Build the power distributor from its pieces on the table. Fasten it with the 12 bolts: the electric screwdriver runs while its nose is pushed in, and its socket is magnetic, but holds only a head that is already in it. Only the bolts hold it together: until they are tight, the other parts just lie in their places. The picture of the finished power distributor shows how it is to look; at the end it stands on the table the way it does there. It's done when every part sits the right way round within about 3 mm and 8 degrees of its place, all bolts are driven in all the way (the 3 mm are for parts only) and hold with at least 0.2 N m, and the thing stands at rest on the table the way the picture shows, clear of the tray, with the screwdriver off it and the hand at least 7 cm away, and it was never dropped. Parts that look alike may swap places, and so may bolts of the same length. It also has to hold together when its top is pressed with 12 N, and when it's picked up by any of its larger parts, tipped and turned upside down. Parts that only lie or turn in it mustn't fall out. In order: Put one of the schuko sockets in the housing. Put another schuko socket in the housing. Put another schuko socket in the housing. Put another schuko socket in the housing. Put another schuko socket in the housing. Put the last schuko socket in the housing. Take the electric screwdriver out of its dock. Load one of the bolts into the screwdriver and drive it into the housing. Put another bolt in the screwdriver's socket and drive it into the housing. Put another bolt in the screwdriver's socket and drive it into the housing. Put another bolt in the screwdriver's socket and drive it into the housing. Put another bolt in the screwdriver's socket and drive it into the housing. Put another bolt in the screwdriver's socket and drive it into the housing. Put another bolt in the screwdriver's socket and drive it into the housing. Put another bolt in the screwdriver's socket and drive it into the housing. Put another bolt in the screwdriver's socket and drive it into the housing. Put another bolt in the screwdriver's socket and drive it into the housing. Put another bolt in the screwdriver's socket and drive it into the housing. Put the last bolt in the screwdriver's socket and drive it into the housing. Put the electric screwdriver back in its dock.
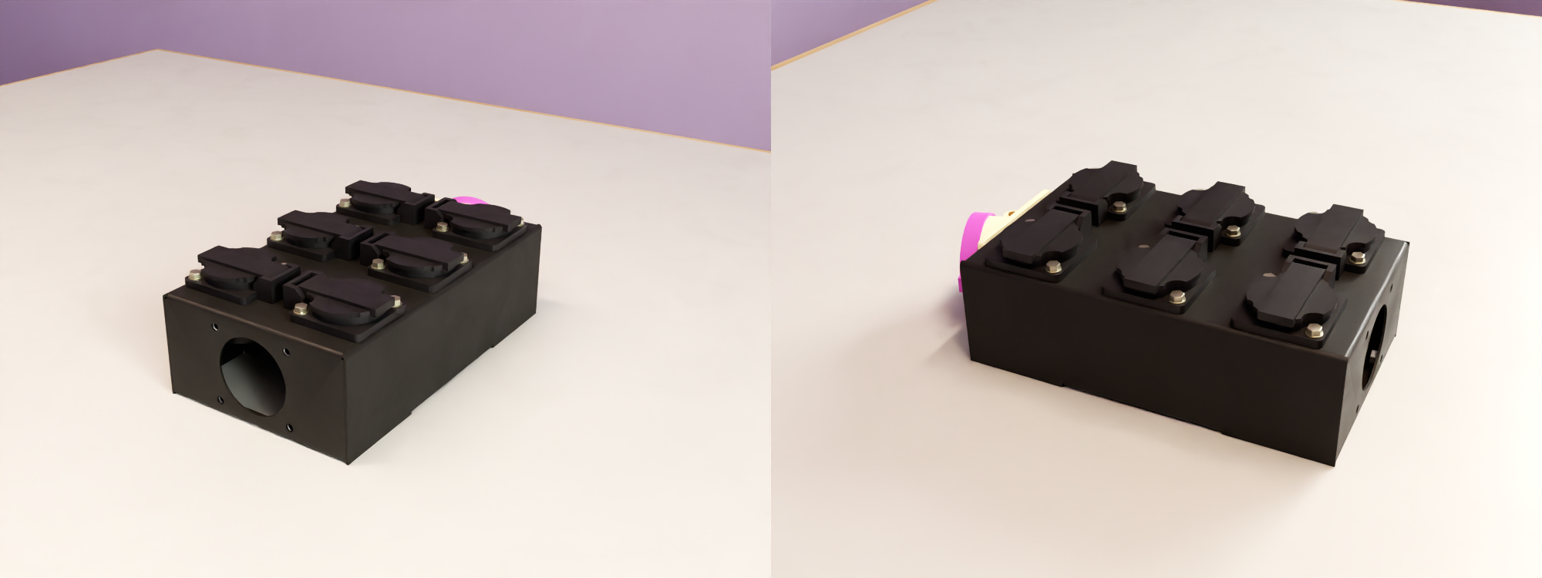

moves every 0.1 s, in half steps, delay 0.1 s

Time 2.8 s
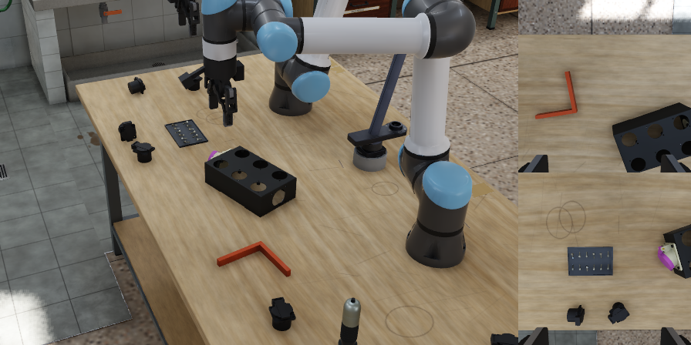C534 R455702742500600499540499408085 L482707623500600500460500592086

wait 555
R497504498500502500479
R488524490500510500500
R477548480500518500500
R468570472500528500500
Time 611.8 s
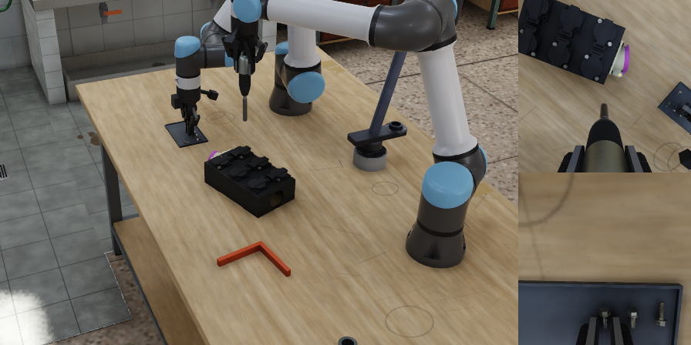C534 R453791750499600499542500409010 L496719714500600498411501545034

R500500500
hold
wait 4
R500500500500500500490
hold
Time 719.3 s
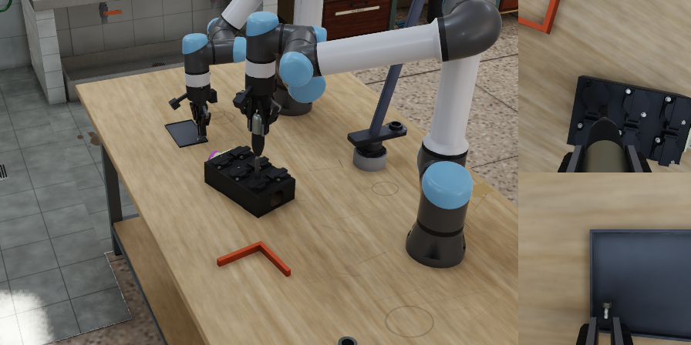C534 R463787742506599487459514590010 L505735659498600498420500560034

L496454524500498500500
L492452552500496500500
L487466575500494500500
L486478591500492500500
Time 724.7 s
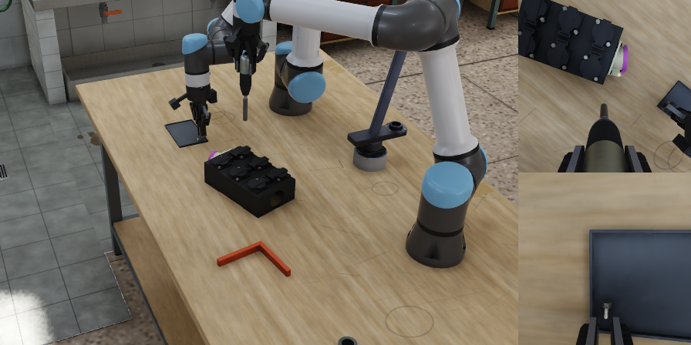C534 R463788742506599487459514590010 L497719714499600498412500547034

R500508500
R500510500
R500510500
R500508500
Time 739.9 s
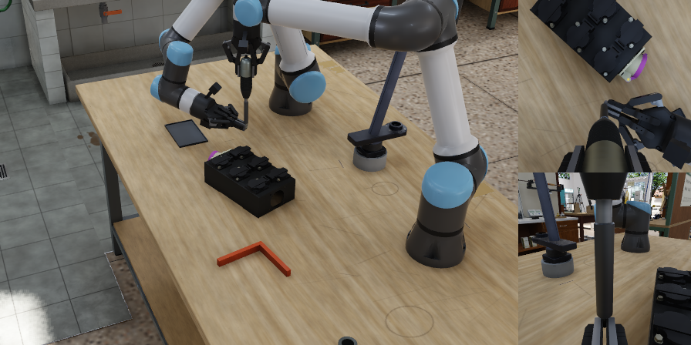C534 R495767717587520455455499411003 L497722716500600497401500511034

L500498500500522500500
L500498500500522500500
L500498500500520500500
L500500500500518500500
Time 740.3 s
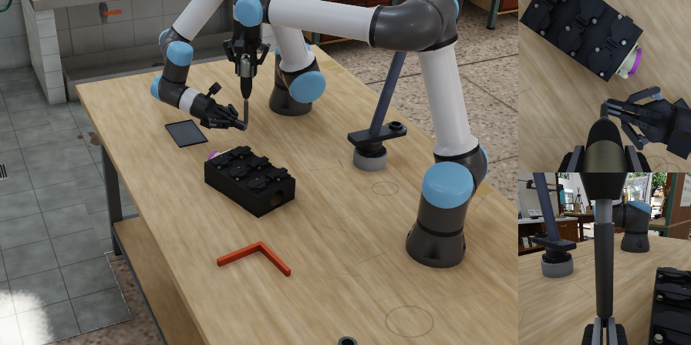C534 R495767717587520455455499411003 L497722716499600497404500527034

L500500500500512500500
hold
hold
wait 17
R500500500500500500514
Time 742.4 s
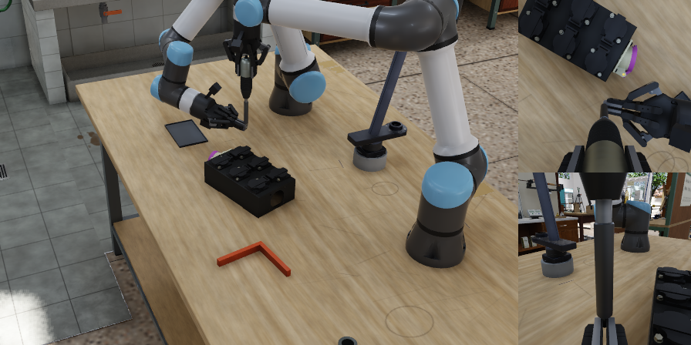C534 R495767717587520455455499411003 L497722716499600498405500532034

R500500500500500500504
L500498500
hold
hold
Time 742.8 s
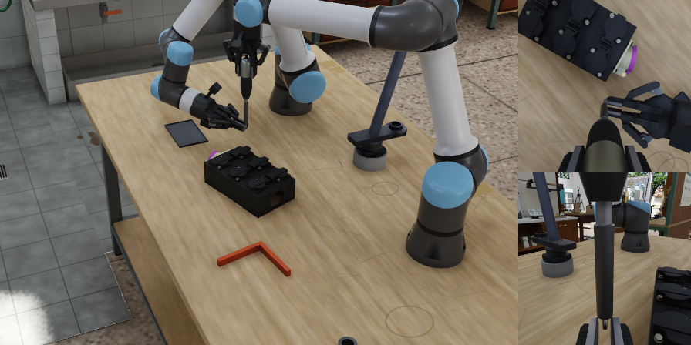C534 R495767717587520455455499411010 L497722716499600498405500532034

hold
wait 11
R492502505 L500494500
R479506510 L500486500
R465502520499498504500 L501484479500504500500
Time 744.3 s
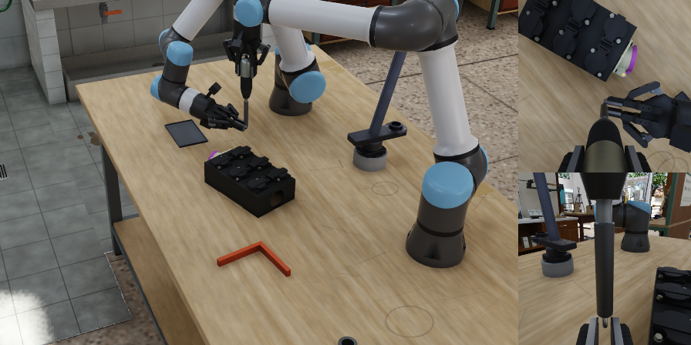C534 R494767718587520455455499411010 L497722716499600497405500532034

R454492530500494514500 L503488447500508500500
R451478535500490526500 L507494421502510501500
R458466535501488532500 L511500407500512500500
R464460534501486534500 L513502403500514500500
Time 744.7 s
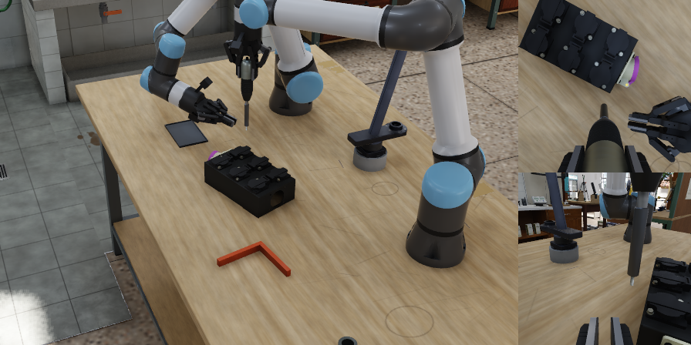C534 R484764724586532460460493409010 L498720703499600498407499538034

R466458533503486535500 L511502402500514500500
R464456534505486537500 L511500400498514499500
R466458533505488537500 L511500399498514499500
R468460534505488537500 L511500400498514499500
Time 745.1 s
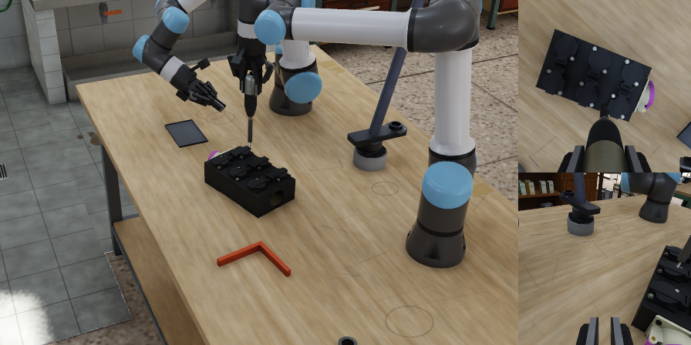C534 R476755732577555468471486405010 L501721681499600499412500548034

R467460536508490536500 L511500399497514501500
R464458534508490536500 L509502398497514501500
R465458532508490536500 L509506403498514499500
R465458532509492537500 L509510410498512499500
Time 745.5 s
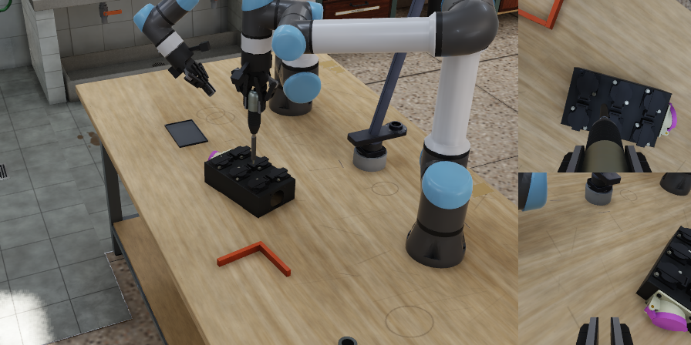C534 R468746739562575476482484403010 L503722659498600499418499557034

R465458532511494538500 L509512420499510502500
R464458534512494537500 L508514443499508502500
R463458535512494537500 L503516478
R463458535512496537500 L499512497498500499500
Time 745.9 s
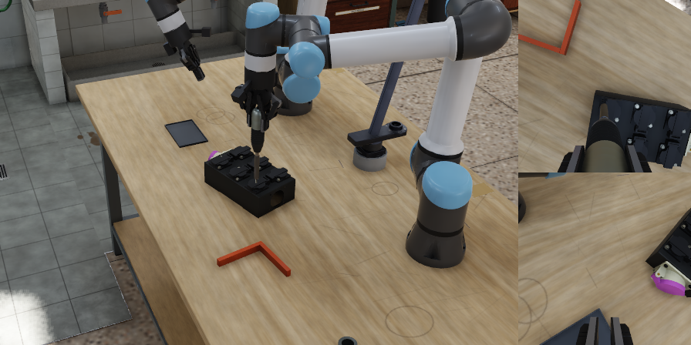C534 R460737747539591485491488401010 L505726645498600499422499562034

R464460534512498537500
R463460535514498538500
R465460535514500538500
R471466529511500531500 L500498500
